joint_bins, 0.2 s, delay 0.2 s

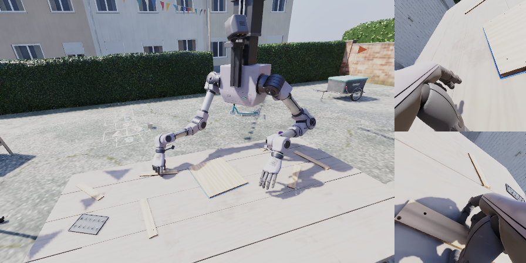R joints 26 2 67 26 -65 -43, 600 -223 -1, 0 0 -100, 80 61 0, 30, tips 15 15 108, 24 77 110, 5 44 74, -11 40 66, -27 37 60. L joints -40 29 130 8 -52 23, 287 346 53, 0 0 -100, -100 0 0, 96, tips 15 12 123, 26 -105 124, 5 -106 125, -16 -106 122, -40 -102 103. Torso joints 467. Base. Camera 1122 645 734, -65 -64 -41, -69 72 -5

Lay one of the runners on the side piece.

128 128 128 128 128 128 12 128 138 126 127 118 125 128 128 126 128 128 126 128 128 126 128 128 128 128 128 128 255 128 128 128 128 128 128 128 128 128 128 128 128 128 128 128 128 128 128 128
